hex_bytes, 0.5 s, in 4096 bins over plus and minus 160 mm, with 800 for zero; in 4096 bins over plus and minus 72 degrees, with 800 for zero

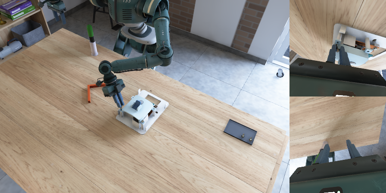R -522 761 1309, 1 100 0, -82 1 57, 53. L -125 929 773, 33 85 -41, 62 14 77, 13. Base. Camera 1027, 0 75 66, 100 0 0

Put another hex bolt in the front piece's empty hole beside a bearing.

80080080080080080085C8108058307E87FC7FFFF2800800800
